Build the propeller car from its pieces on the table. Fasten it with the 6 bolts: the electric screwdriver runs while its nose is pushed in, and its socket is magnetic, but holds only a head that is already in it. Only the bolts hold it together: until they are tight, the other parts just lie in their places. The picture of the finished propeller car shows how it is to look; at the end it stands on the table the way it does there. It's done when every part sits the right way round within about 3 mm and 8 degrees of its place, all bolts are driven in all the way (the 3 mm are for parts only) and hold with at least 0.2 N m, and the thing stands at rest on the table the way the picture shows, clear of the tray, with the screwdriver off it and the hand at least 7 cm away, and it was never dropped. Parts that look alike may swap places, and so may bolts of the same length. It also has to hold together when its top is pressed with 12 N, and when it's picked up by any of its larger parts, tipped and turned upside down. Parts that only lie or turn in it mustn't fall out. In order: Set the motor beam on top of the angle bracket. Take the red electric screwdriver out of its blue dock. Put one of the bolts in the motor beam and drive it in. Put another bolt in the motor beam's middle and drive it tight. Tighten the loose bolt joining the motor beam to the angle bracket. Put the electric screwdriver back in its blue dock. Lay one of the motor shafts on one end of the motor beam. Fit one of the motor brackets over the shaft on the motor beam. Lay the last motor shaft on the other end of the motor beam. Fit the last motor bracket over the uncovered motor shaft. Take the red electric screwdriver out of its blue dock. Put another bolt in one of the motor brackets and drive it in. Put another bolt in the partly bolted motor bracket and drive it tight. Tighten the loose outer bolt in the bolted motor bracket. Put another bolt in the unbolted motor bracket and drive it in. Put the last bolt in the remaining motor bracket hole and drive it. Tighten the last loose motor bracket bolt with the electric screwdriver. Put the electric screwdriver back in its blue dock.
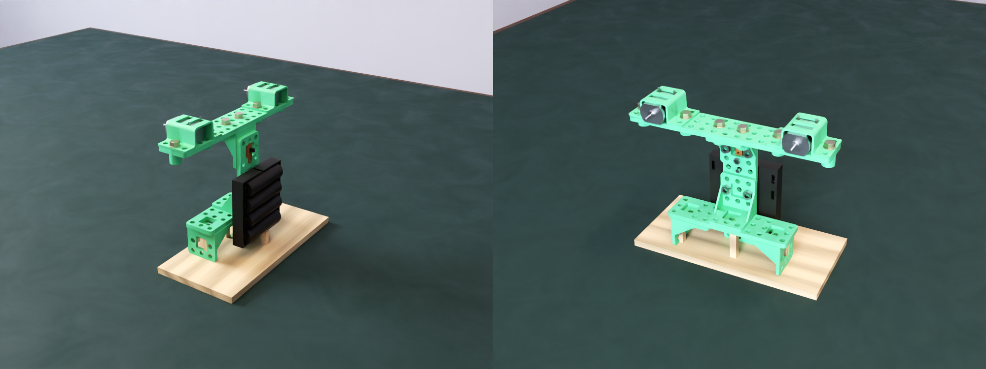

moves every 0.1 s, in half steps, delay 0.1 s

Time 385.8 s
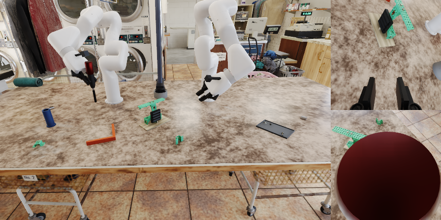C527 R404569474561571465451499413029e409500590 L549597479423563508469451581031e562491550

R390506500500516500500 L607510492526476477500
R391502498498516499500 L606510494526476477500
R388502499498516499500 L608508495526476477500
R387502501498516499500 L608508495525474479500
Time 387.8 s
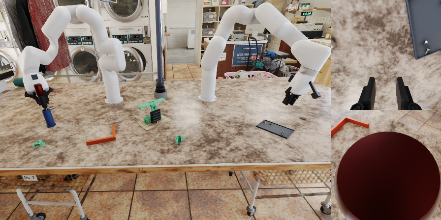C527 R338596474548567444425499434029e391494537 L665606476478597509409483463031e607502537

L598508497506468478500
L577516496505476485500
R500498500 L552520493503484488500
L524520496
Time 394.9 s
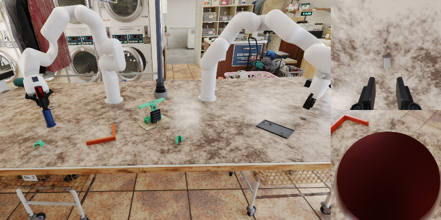C527 R337600474548567444425499434029e390495533 L688611475493599511421501439031e617510532

R500508500
R500506500
hold
hold
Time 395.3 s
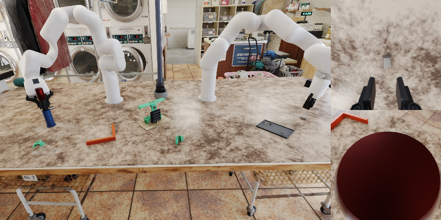C527 R337601474548567444425499434029e389496532 L688611475493599511421501439031e617510532

hold
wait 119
R500502500502500501525
hold
hold
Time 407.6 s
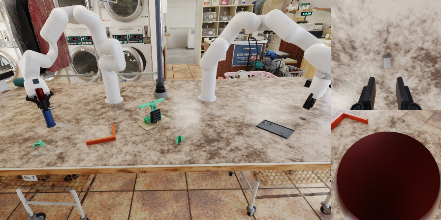C527 R337602474548567444425499434035e389496532 L688611475493599511421501439031e617510532

hold
hold
R500500500
R499498502 L500502500
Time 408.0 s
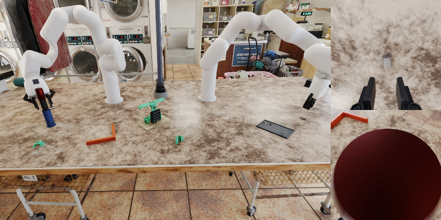C527 R337602474548568444425499434055e389496532 L688611475493599511421501439031e617510532

R496494505 L501510498503500503500
R491486511 L501520498506498505500
R483478518 L502534496510498507500
R476470524 L502542495512496508500
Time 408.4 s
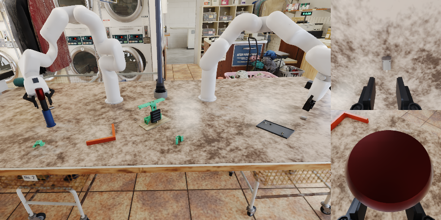C527 R335599476548568444425499434055e389495534 L689615474490598514421500439031e620514530

R473462530 L500550496511496509500
R467466520503502499500 L501546498507498508500
R453482492510506502500 L502536501505500504500
R445502457517506506500e486522443 L498528504
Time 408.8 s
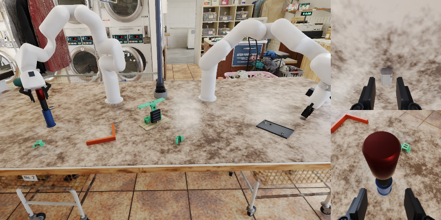C527 R328593479546570445423500436055e388495534 L689624474484597520422500437031e625521525

R437514436521508507500 L497518503
R430520426523510508482 L497512503
R436522424524510511500
R443526419524510511500 L500500500500500500469
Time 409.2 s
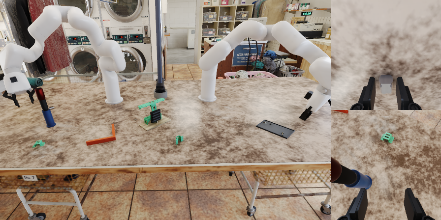C527 R314597465539580455419506441054e384503519 L688627474484597520422500437031e625522525

R452526417524512511500 L500500500
R469532413524512511500
R490532412523514513500
R512534415523514513500
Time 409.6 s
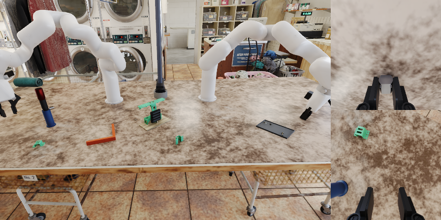C527 R307603447529590467414509450037e382513506 L688627474484596521422500437020e625522525

R536532422522514514500
R554532435520514514500
R573528450520514514500
R584526466521514516500e580496484
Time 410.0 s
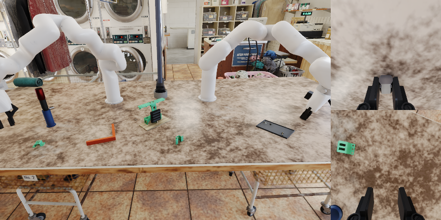C527 R315609434519595477409509459037e388516501 L688627474484597520422500437019e625522525

R593520474521512516500
R595522484519512515500 L500498500
R590524491518514515500 L500494500
R584524490517512512500 L500486500
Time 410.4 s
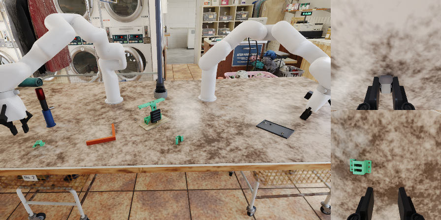C527 R337614429506599491405503470037e409514499 L688627474484597520422500437019e625522525

R569528494516508509500 L500476500
R545528498510506507500 L498474499
R527530499506504505500 L498478499
R517526497 L498486499
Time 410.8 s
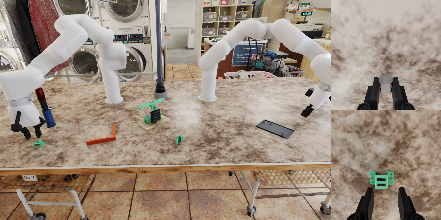C527 R347619428500600499403500475037e416516498 L688622474484597520422500437019e624520525

R509520500
R503510499 L500498500
R500506500
hold
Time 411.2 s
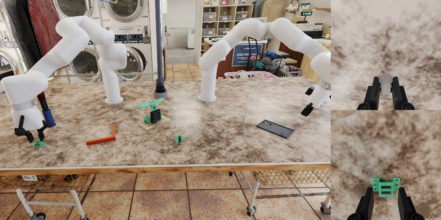C527 R349623428499600500403499475037e417517497 L688621474484597520422500437019e623520525

hold
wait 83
L500498500
L493488501
L479476502
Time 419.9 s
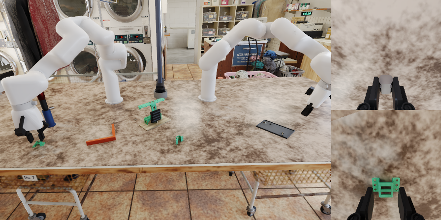C527 R349623428499600500403499475037e417517497 L688621474484596520422500437019e623519526

L448474503
L415480507
L396484507e445442528
L396480507
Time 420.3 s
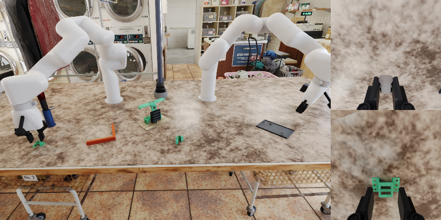C527 R349623428500600500403499475037e417517497 L675616475484597520422500437019e614508530

L392482510
L391484507
L390484505
L396484505
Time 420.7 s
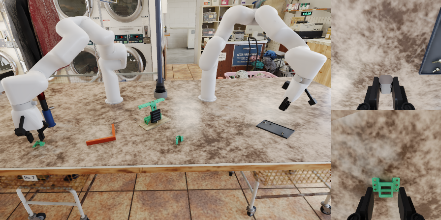C527 R349623428500600500403499475037e417517497 L652612476484597520422500438019e600499535

L395484504
L395482503
L394484506
L394484506502500501500
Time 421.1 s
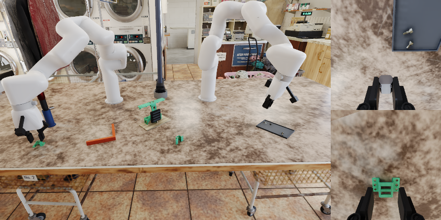C527 R349623428500600500403499475037e417517497 L630609478484597520422500437019e585493540

L393486508
L394484506
L395484504
L396484505
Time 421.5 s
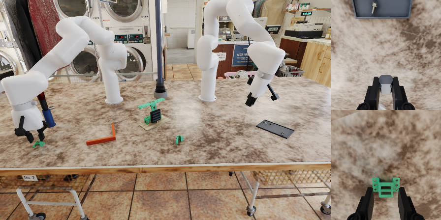C527 R349623428500600500403499475037e417517497 L610606479484596521422501437019e575491545

L396482505e437502537
L397480508
L397482510
L395486509
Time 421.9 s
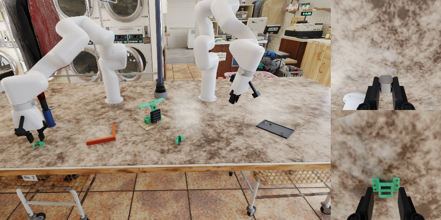C527 R349623428500600500403499475037e417517497 L588602480484597521422501437019e561491553

L391486507
L395484509
L396484505e473512536
L395486504
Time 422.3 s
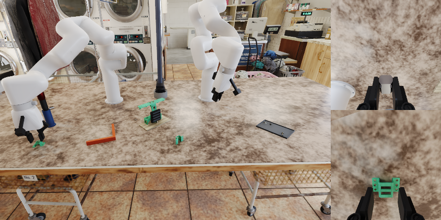C527 R349623428500600500403499475037e417517497 L565599482484596521422501437019e553493563

L395486504501498503500
L389482502
L392480501
L393480504e496502509
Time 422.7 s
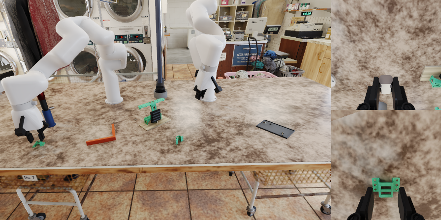C527 R349623428500600500403499475037e417517497 L540596483484596521423501437019e550495569

L394482506
L391482507
L391482507
L393482508e500496485
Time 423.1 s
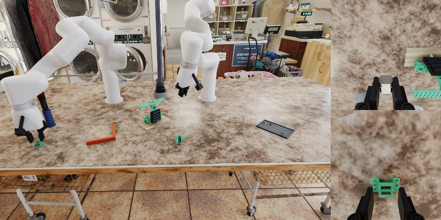C527 R349623428499600500403499475037e417517497 L517592485483596521423501437019e550495568

L404488509
L415494507
L435504503
L451512502
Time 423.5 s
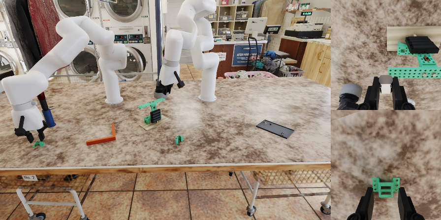C527 R349623428499600500403499475037e417517497 L497590486483596521423501437019e551494562

L471520502
L487522500
L498520499
L500514500
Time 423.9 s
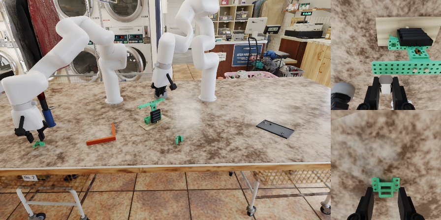C527 R349623428499600500403499475037e417517497 L492594487483596521423500437019e553493556

L501506498
hold
hold
hold
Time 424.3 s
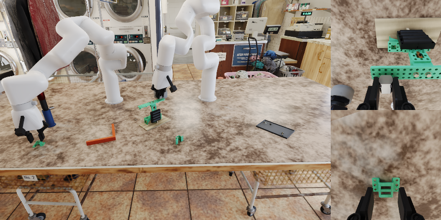C527 R349623428499600500403499475037e417517497 L492595486483596521423500437019e554493556

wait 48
L500502500
hold
L501504498
L501504498
L501504498
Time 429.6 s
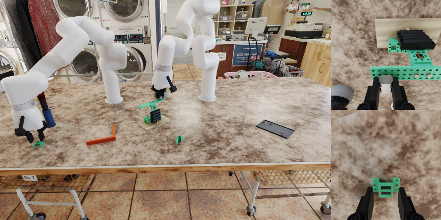C527 R349623428499600500403499475037e417517497 L492596486483596521423500437019e554493555

L500504500
L500504500
L499504502
L500504500
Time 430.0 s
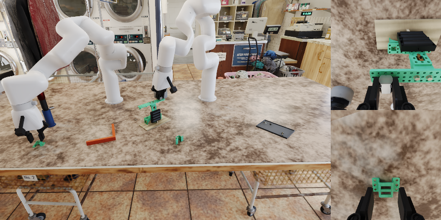C527 R349623428499600500403499475037e417517497 L492597486483596521423500437019e554492554

L500504500
L500504500
hold
hold
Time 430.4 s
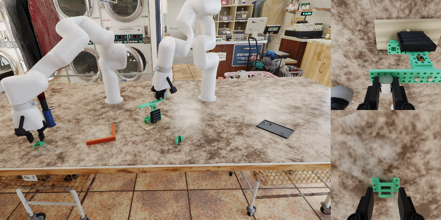C527 R349623428499600500403499475037e417517497 L492597486483596521423500437019e555492554

hold
hold
hold
Le539494467
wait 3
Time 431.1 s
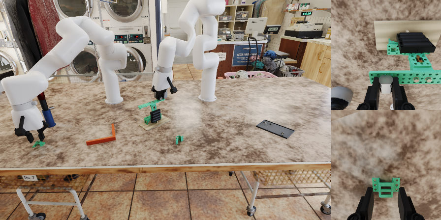C527 R349623428499600500403499475037e417517497 L492597486483596521423500437019e559492550

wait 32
L503502503
hold
L501500503
hold
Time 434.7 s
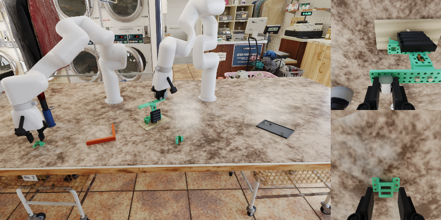C527 R349623428500600500403499475037e417517497 L492597486483596521423500437019e559492551

hold
L500500500
hold
hold
Le507500494
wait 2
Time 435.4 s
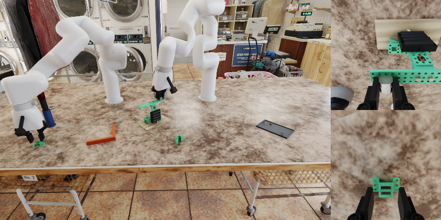C527 R349623428499600500403499475037e417517497 L492597486483596521423500437019e559492550

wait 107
L500500500500500500514
L500500500500500500510
hold
hold
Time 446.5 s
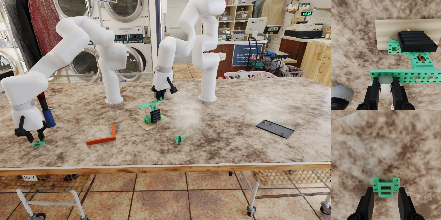C527 R349623428499600500403499475037e417517497 L492597486483596521423500437027e560492550

hold
R500502500 L501496498
R500506500 L503490497
R501510498 L509480495
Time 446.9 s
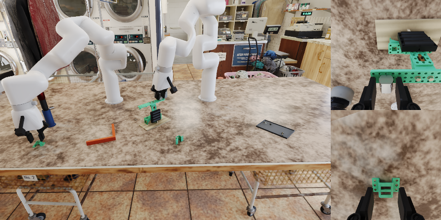C527 R349623428499600500403499475037e417518497 L492596486483596521423500436029e559492551

R499516497 L516470494
R499514497 L532464488
R501512498 L550464483
R502504496 L569468483
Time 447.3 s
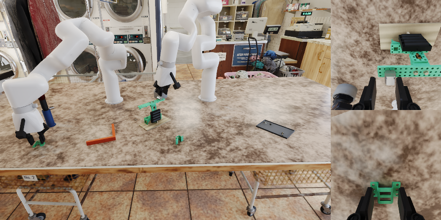C527 R349626428499600500403499475037e417519495 L499589484483596521423500437029e556492559

R500504500500500500464 L584472484
L591474484
L592472483
L595472480
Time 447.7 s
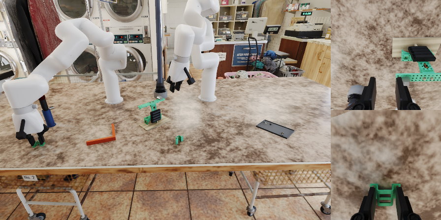C527 R349626428500600500403500475024e416519495 L517583480482596520423499437029e554494566

L595476480e495502502
L593478479
L582480480
L560484484
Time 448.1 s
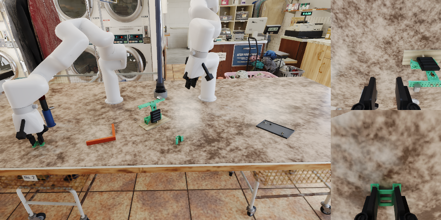C527 R349626428500600500403499475023e416519495 L536578476482596521423499437029e554494566

L540490490
L518496495
hold
R500496500
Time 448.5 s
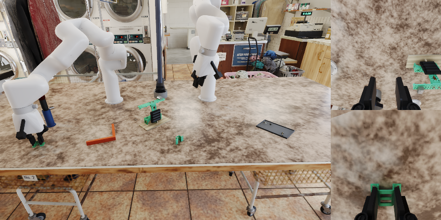C527 R349626428499600500403499475023e417519495 L542577474483596521423500437029e555493565

R500490500
R500480500
R500474500e506494505
R500474500
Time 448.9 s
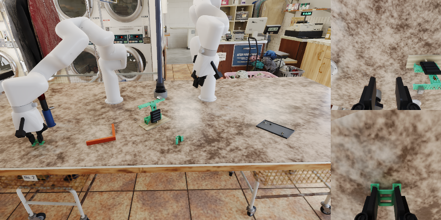C527 R349623428499600499403499475023e417518496 L542577474483596521423500437029e555493565

R500482500
R500490500
hold
hold
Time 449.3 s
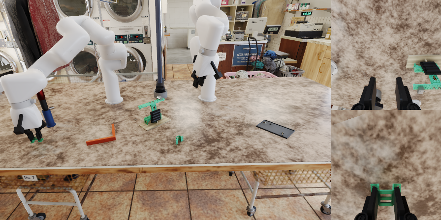C527 R349620428499600500403499475023e418517497 L541577474483596521423500437029e555493565

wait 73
R502496501500498500500
R507482503500494500500
R524470509500482500500
R554464521500460500500
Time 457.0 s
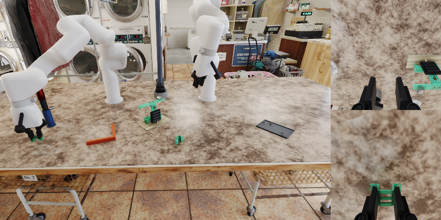C527 R351617428499600499405499469023e419514500 L542577474483596521423500437029e555493565

R582470533502442501500
R588468538502434501500
R588468538503434499500
R589468536501434498500
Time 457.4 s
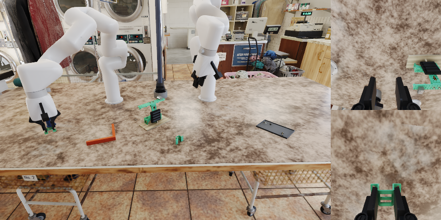C527 R368610436500600499428499431023e422503515 L541577474483596521423500437029e555493565

R594468534500432500500
R596466535502432501500
R597468538502432501500
R594472541503434499500
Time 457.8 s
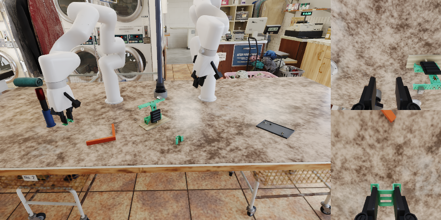C527 R388603443500600499470499405023e413493534 L541577474483596521423500437029e555493565

R591474542503434499500
R596474540502432501500
R594474539500432500500
R594474539501434498500
